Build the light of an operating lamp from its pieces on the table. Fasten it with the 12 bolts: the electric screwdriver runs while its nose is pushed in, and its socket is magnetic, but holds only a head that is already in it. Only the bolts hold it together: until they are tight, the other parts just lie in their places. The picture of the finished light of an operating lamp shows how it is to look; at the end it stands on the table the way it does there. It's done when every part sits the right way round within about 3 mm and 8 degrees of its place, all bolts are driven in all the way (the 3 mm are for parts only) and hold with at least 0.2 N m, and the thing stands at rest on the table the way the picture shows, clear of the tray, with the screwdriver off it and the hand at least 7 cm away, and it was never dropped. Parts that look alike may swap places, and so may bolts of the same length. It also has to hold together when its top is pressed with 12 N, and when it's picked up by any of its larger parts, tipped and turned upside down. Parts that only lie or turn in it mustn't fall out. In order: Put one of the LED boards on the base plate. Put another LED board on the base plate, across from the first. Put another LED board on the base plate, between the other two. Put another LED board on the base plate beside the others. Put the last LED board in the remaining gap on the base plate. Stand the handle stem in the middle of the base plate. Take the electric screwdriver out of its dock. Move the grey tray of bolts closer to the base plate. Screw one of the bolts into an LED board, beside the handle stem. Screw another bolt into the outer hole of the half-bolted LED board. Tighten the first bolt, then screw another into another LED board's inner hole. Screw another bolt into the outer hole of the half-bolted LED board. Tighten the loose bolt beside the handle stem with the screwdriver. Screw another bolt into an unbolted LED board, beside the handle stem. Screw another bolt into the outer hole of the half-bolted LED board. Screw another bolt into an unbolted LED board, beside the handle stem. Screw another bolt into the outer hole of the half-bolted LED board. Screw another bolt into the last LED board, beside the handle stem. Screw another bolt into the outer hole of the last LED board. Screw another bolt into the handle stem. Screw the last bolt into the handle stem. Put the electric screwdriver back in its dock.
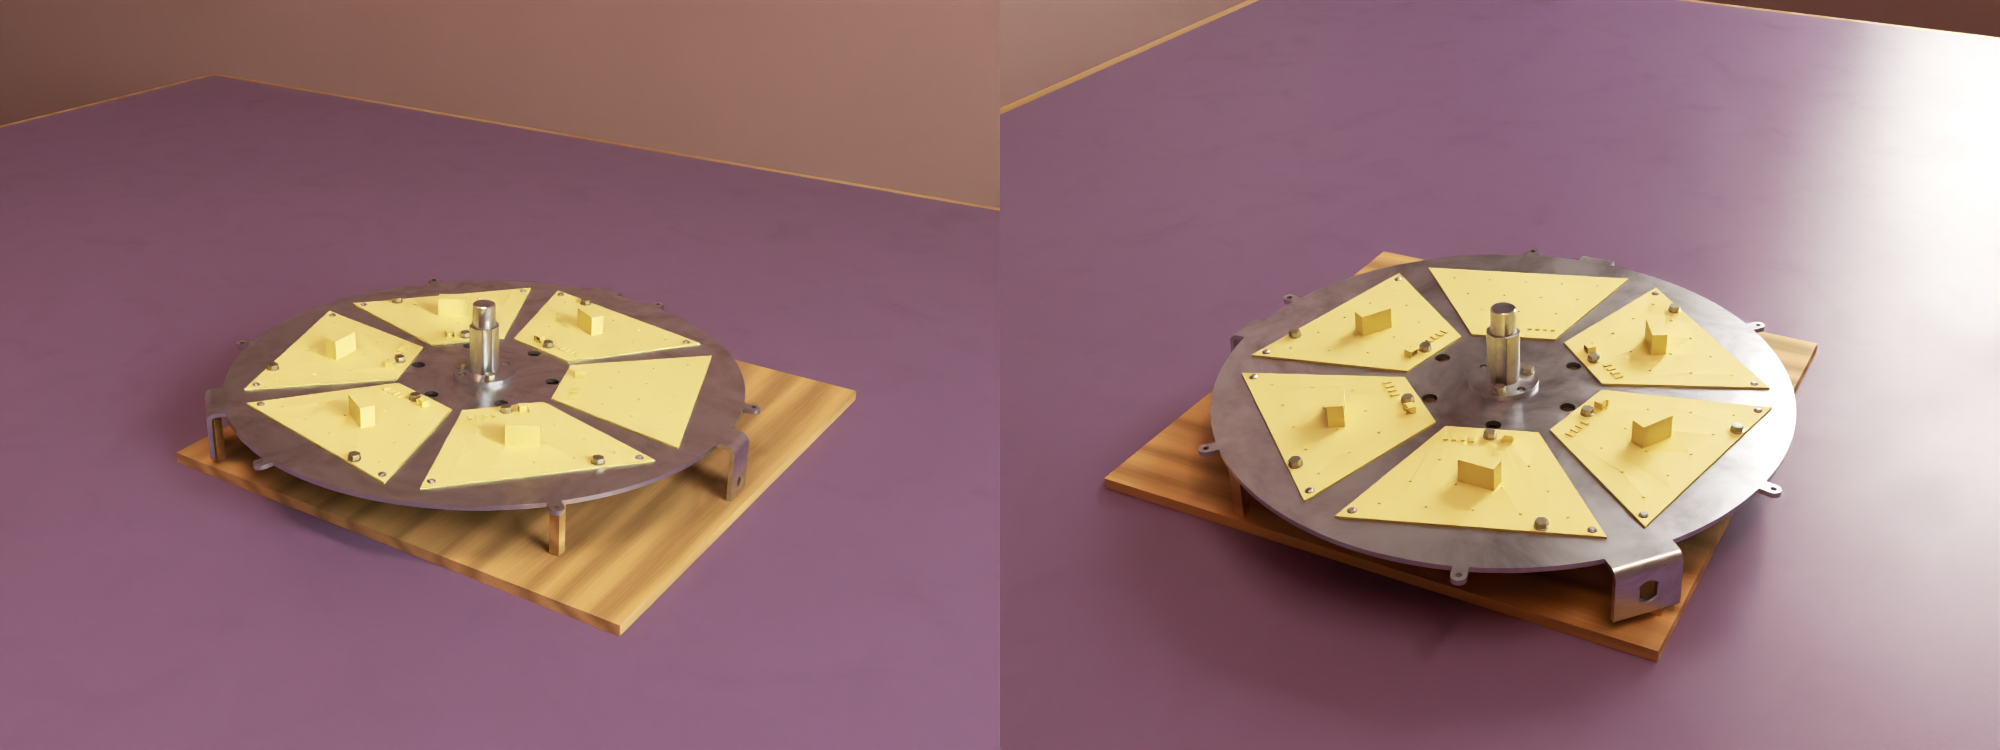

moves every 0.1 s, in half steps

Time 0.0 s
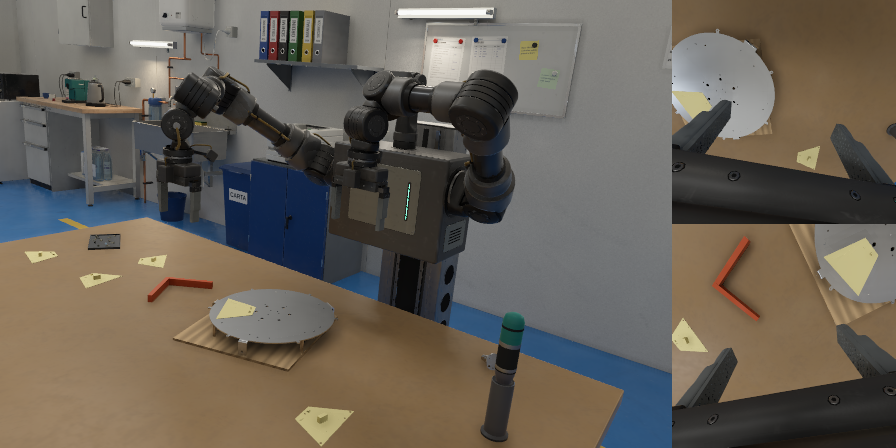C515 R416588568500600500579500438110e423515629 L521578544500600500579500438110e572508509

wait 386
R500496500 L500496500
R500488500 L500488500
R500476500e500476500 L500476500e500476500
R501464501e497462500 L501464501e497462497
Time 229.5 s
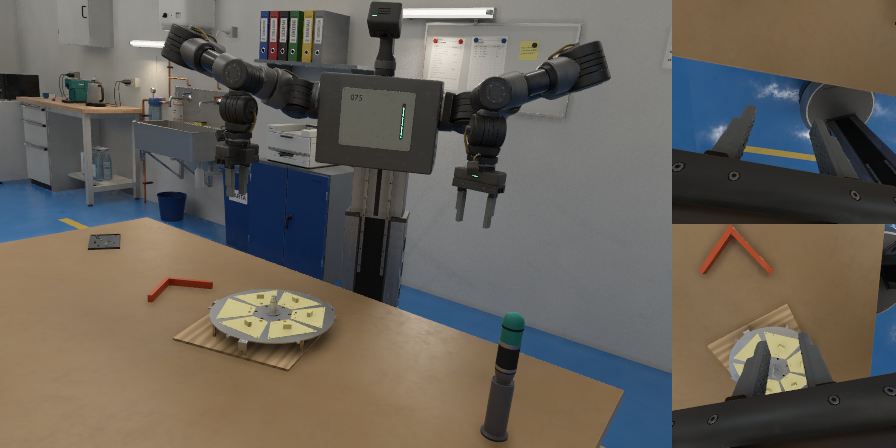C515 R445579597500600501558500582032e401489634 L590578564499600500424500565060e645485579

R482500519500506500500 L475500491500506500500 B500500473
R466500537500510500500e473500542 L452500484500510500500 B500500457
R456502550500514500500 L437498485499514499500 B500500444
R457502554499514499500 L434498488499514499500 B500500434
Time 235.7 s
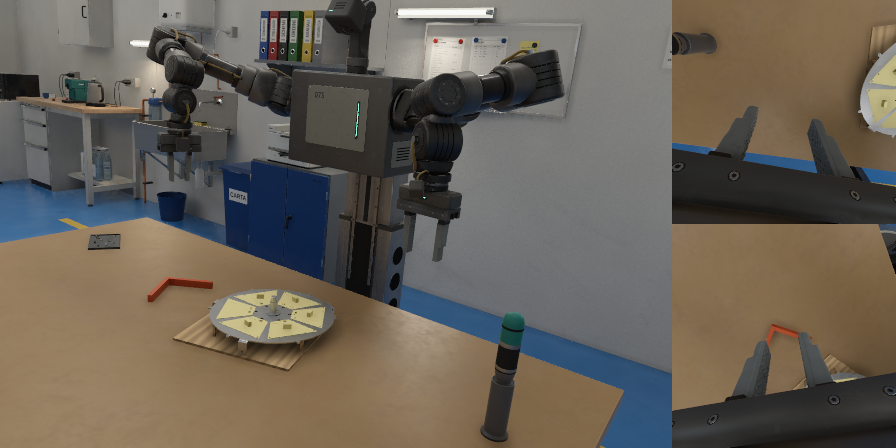C515 R399579629500600500587500549032e375488681 L553580499499600500423499563056e602494531

L576502420499470499500
L575502419499470499500
L573504420499472499500
L573504420499472499500e482502492
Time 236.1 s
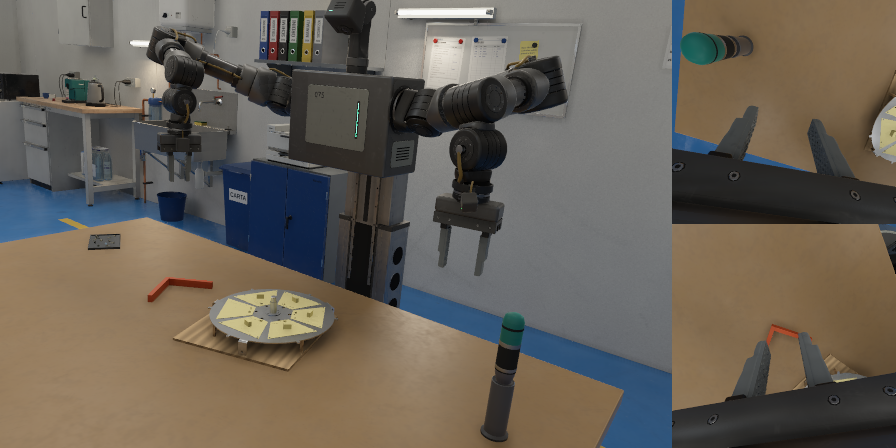C515 R399579629500600500587500549032e375488681 L566580486499600500413499549056e604497531

L578502419499472499500
L576500420497472500500
L573502423499472499500
L560508435499478499500
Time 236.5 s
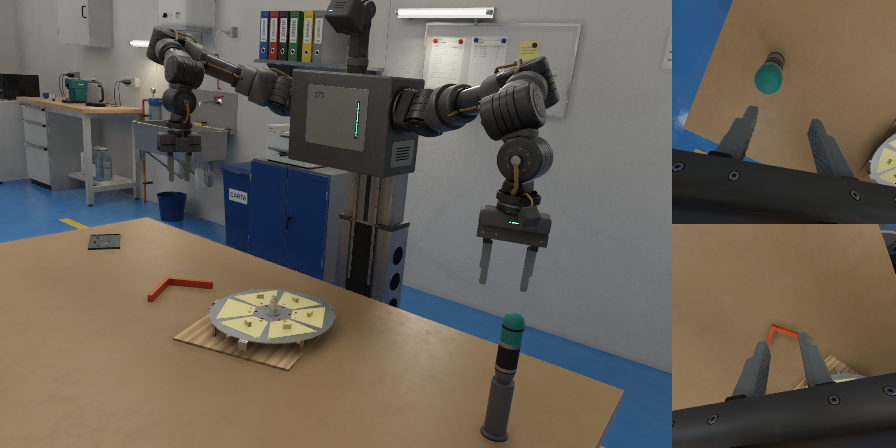C515 R399579629500600500587500549032e375488681 L583581469499600500404499529056e596499528

L537516455499486499500
L515520478
L504514493499498499500
hold
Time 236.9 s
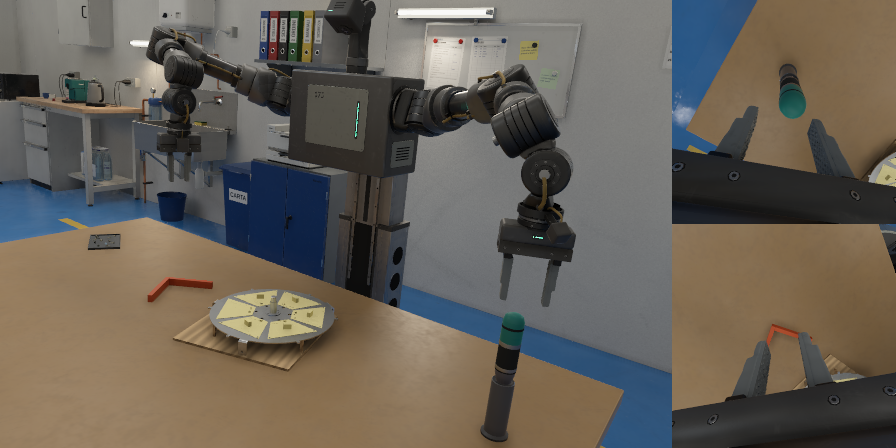C515 R399579629500600500587500549032e375488681 L588584463500600500403500523056e589503525

hold
hold
hold
hold
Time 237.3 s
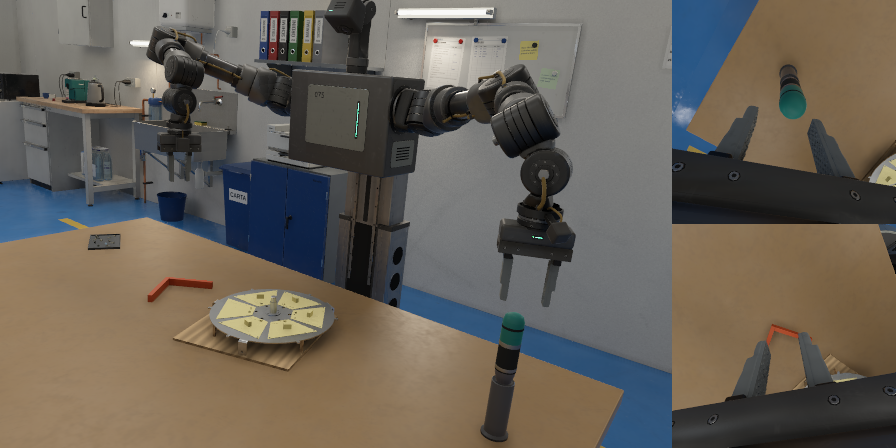C515 R399579629500600500587500549032e375488681 L588584463500600500403500523056e589503525

hold
hold
hold
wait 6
L494506500
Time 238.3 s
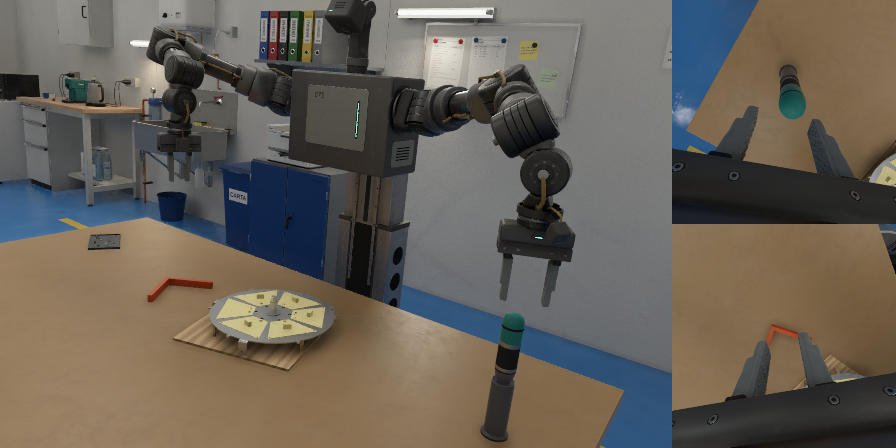C515 R399579629500600500587500549032e375488681 L588584463500600499403500523056e589503525

L484518498
L482534498
L487550498
L496558498e499542496
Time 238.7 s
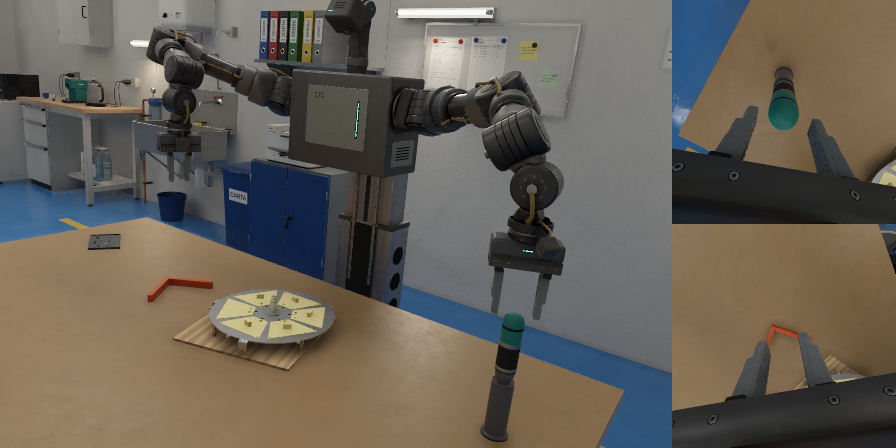C515 R399579629500600500587500549032e375488681 L585590463500600500403500523056e588507524

L500564500
L501562499
L499560499e493544496
L497556500
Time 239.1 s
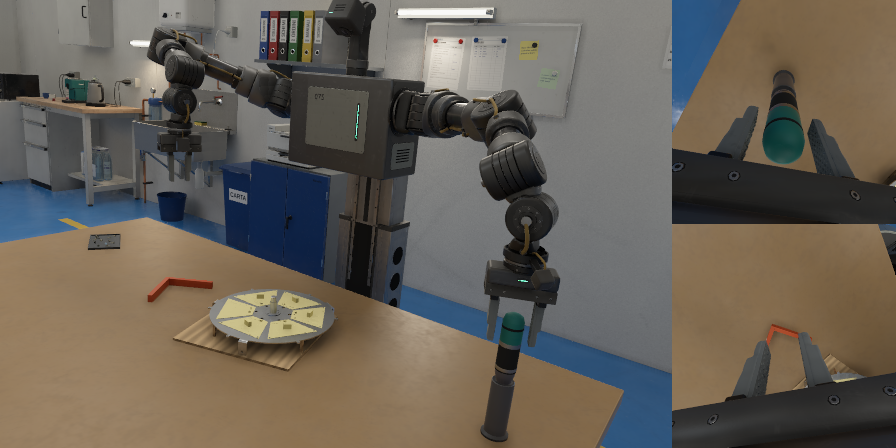C515 R399579629500600500587500549032e375489681 L585604463500600500403500523056e587515523

L499546501e493540498
L501530501
hold
hold
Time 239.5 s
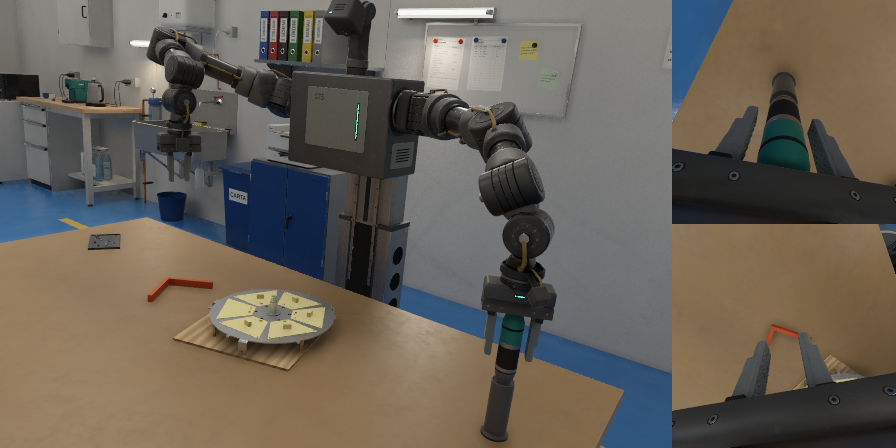C515 R399579629500600500587500549032e375489681 L585609463500600500403500523056e586521523

L500498500
L499500499500500500460
L499500499500500500460
L500500500500500500460
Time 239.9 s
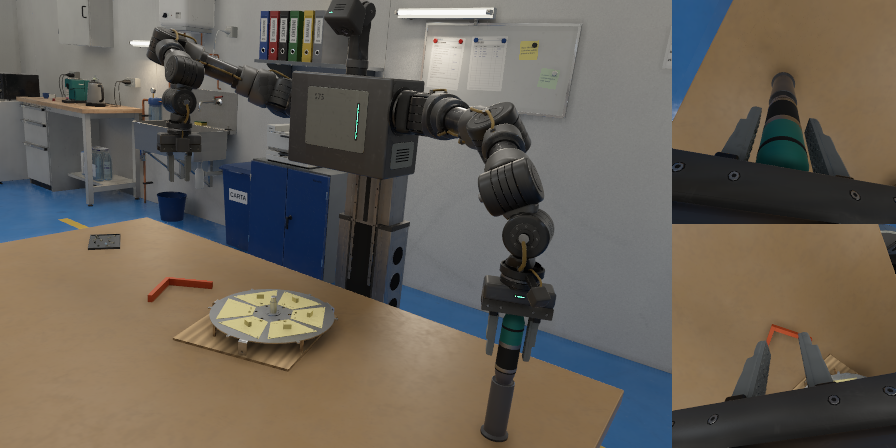C515 R399579629500600500587500549032e375489681 L585609463500600500403500523049e586521523

L501498501500500500460
L499500501500500500464
hold
L499500501
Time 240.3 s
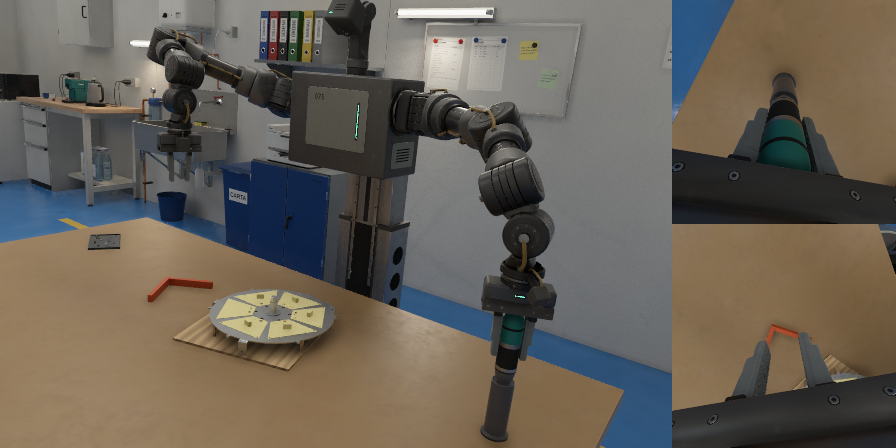C515 R399579629500600500587500549032e375489681 L585609462500600499403500523036e586521523

hold
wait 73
R497502503500500500510 L499492501
R491504505 L499472501
R485510511500500500530 L499446501
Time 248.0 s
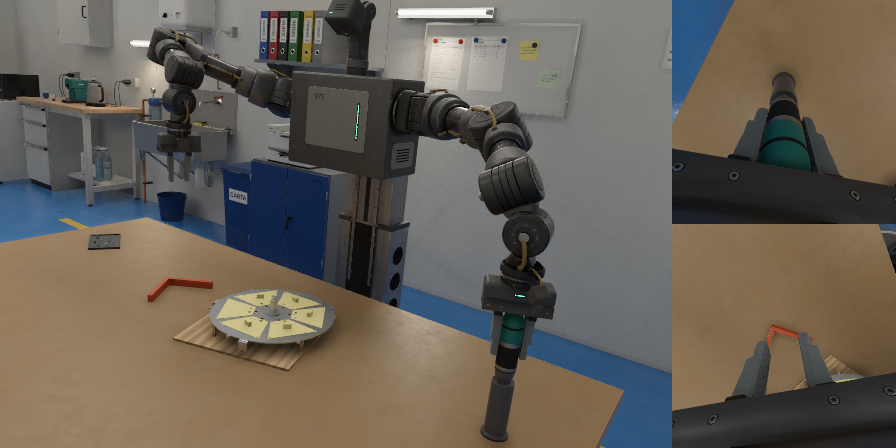C515 R399579629500600500587500549032e375489682 L585608462500600500403500523036e586520523

R478514518 L500422500
R474518525500500500531 L499412501
R469518526 L499412501
R467522526500500500526 L499416501
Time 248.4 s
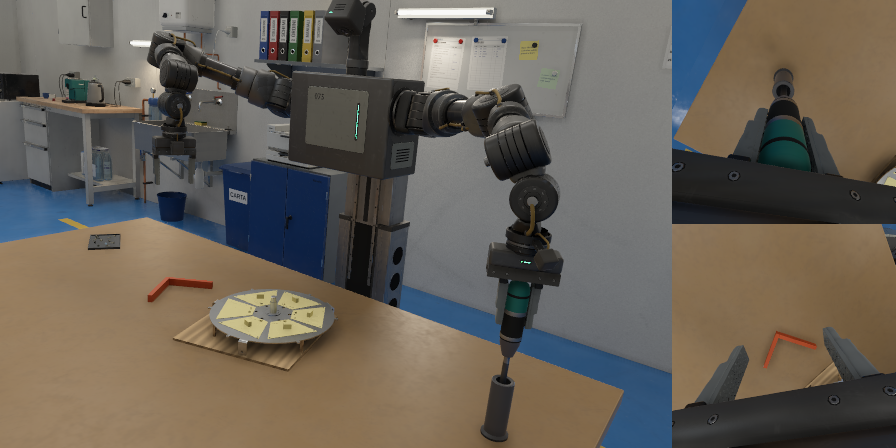C515 R394582633500600500587500549083e373492686 L585592462500600499403500523036e587511523

R462524527 L499416501
R454530535500502500513 L490424512
R439538546500506500500 L468446539
R426548556500508500500e492534562 L446470565
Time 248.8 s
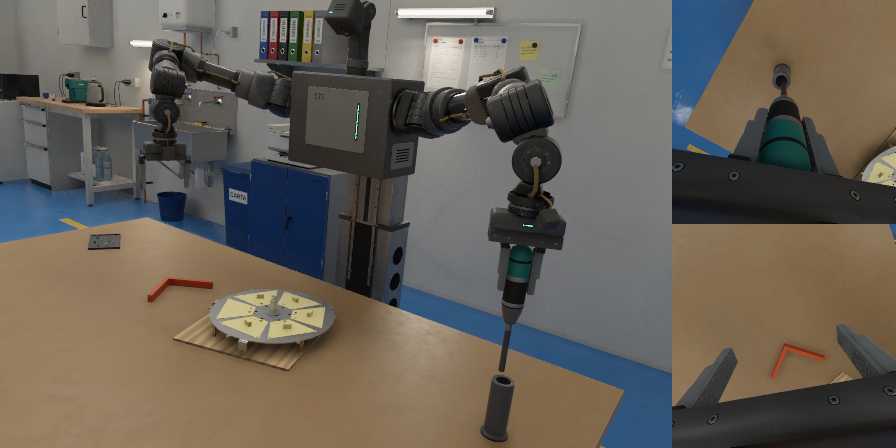C515 R385588639500600501588499548110e371498694 L583579465500600500403501523036e590503525

R419550560499508501500 L432486580
R416550560499506501500 L428494584e559486525
R415552558500506500500 L422498584e539480518
R417554558501506501500 L421502585
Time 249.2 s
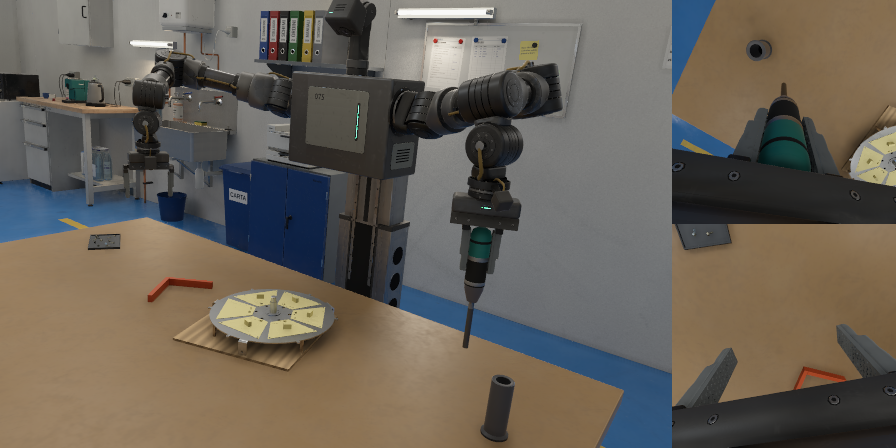C515 R369598650501600500590499544110e371504706 L569577480500600499403501523036e602499530

R417554558e500544544 L421504585e510488507
R420552561500504503500 L421502585e496482504
R420550561499506501500 L422498584e484476501
R420550558499506501500e501540524 L422496584
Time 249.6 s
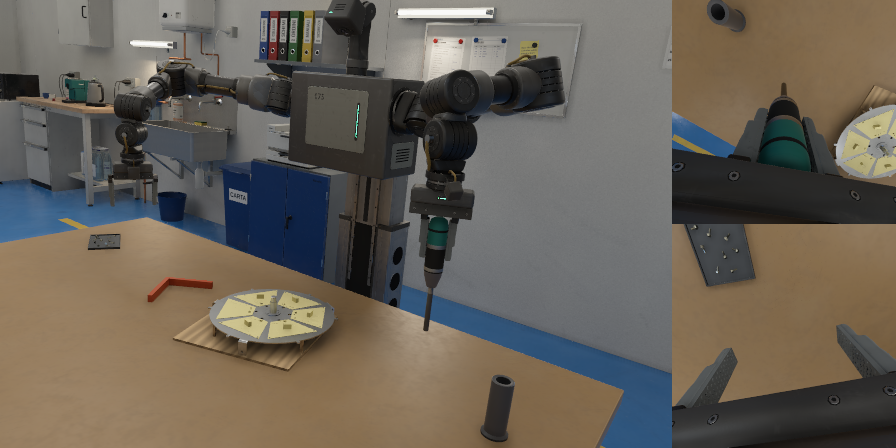C515 R353608662500600500591500541110e371512713 L554578496500600499403500523036e602496531

R420552558500506500500 L422500584
R420550558 L419498584
R419552557501504501500 L424502585
R419550554500504503500e498538489 L422500584
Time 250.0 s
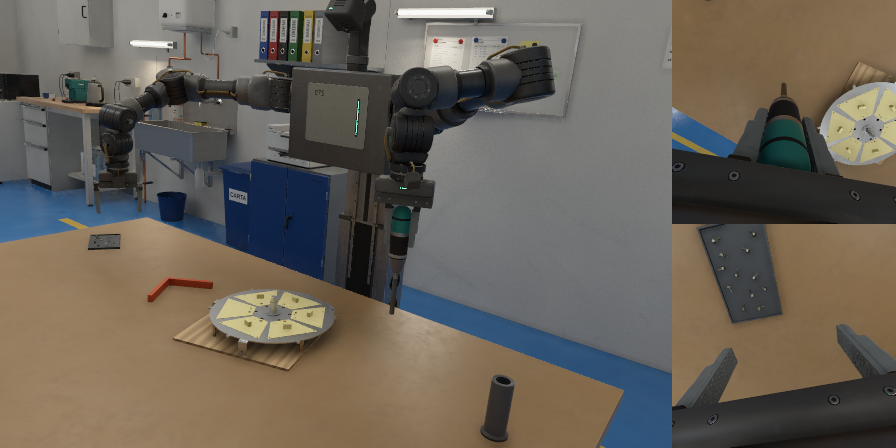C515 R338618673501600501592499538110e371519714 L539578512500600499403500523036e595492529

R420552555499506501500 L424502585e438490492
R428556551499506501500 L422500584
R444566539 L424496580
R464576526 L431500576
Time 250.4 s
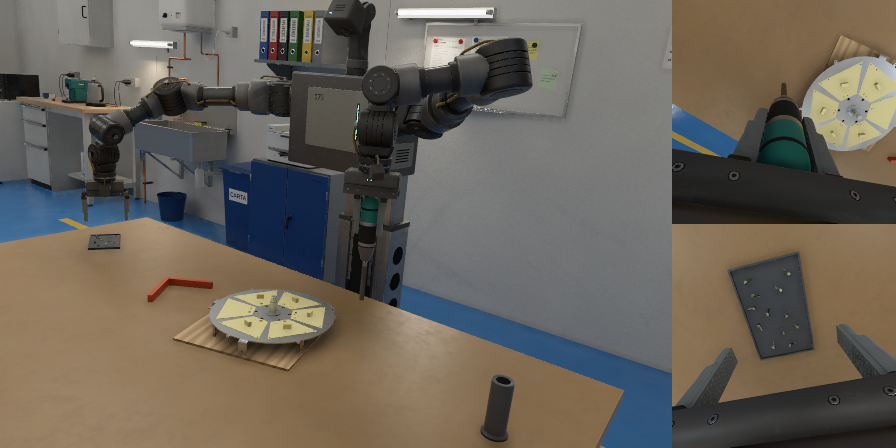C515 R324629684500600500594500535110e370527708 L524578528500600499403500523036e582490527

R484566509 L449502556e441486495
R497546500 L466500537
R501522499 L485500519
hold
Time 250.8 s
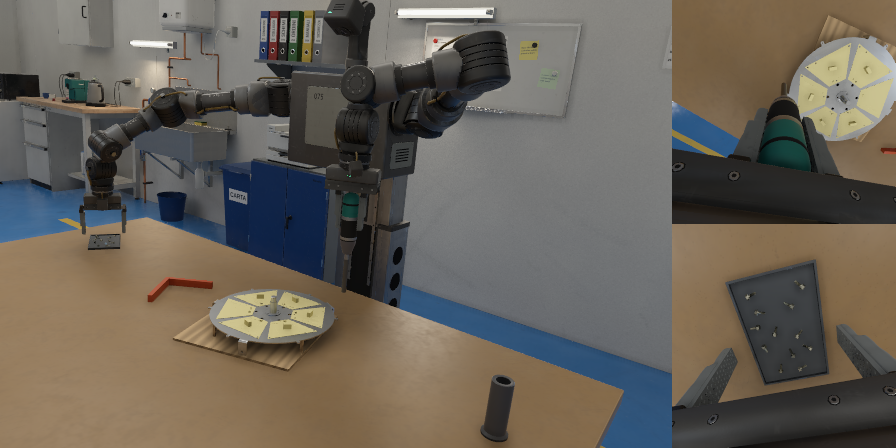C515 R321640685500600501594500535110e370535703 L516578537500600500403500523036e573488526

hold
hold
hold
hold
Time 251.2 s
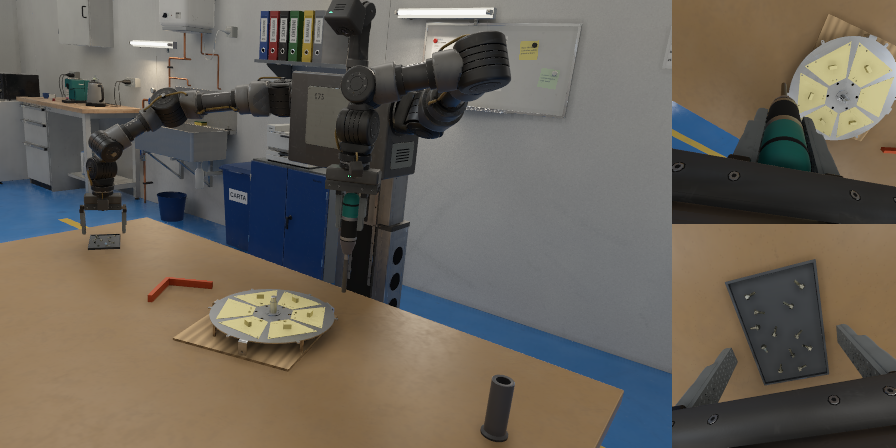C515 R321639685500600501594500535110e370535703 L517578537500600500403500523036e573489526

hold
hold
hold
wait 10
R501508499
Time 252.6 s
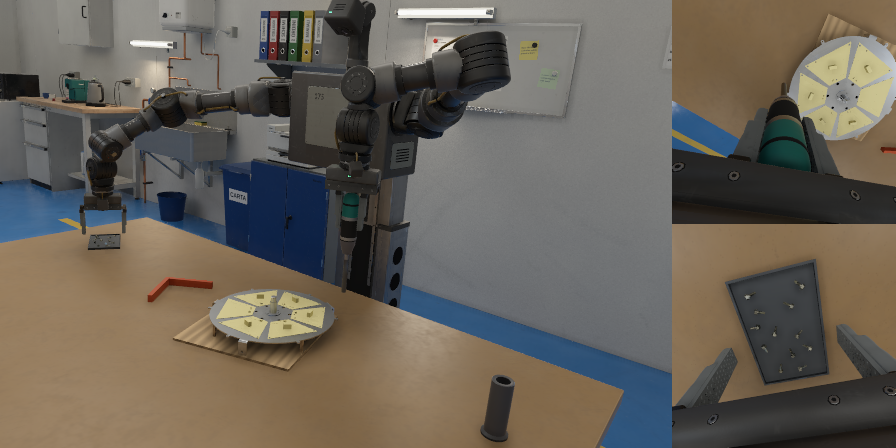C515 R321639685500600500594500535110e370535703 L517578537500600500403500523036e573489526

R501524499
R501536499
R501538501
R501528501
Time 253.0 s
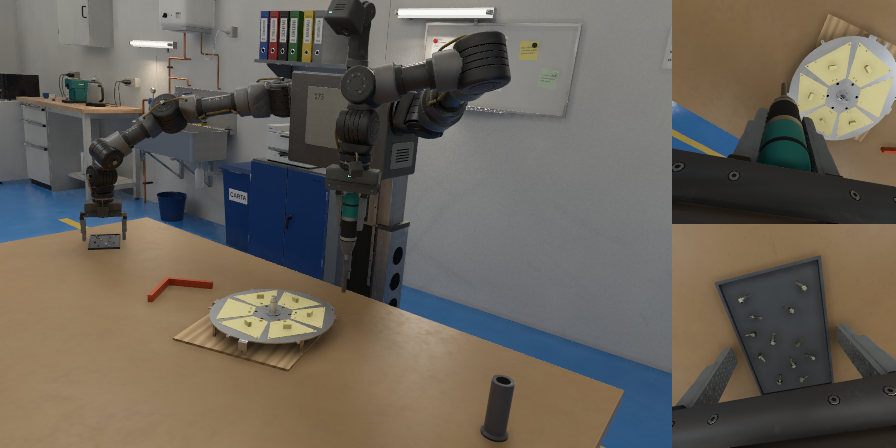C515 R322646684500600501594500535110e371539701 L516579537500600500403500523036e573489526

R501514501
hold
hold
R500500500500500500496
hold
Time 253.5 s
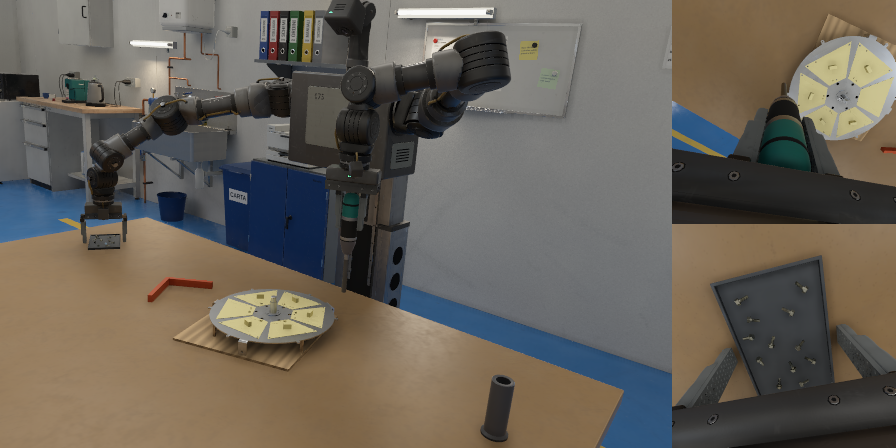C515 R322647685500600500594500535110e371541700 L517578537500600500403500523036e573489526

hold
R501500501500500500496
hold
R500498500500500500496
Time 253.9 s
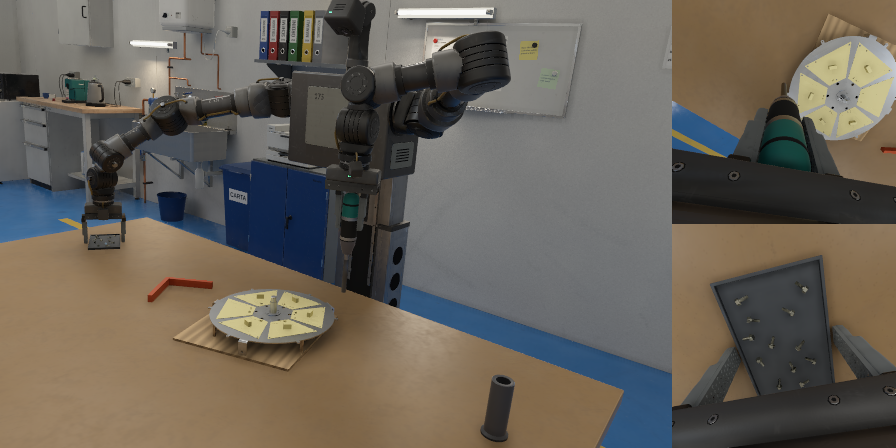C515 R322647685500600501594500535102e371541700 L517578537500600500403500523036e573489526

hold
R500500500500500500496
hold
R499500501500500500496
hold
